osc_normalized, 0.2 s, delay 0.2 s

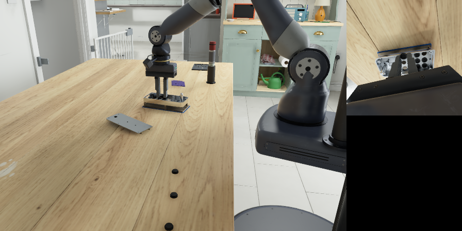R 562 35 64, -1 0 -100, 97 23 -1, 17. Base. Camera -5 991 429, 44 -81 -38, -88 -47 0

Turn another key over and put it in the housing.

[0.017, -0.014, -0.014, 0.000, 0.000, 0.000, 0.72, 0.000, 0.000, 0.000]
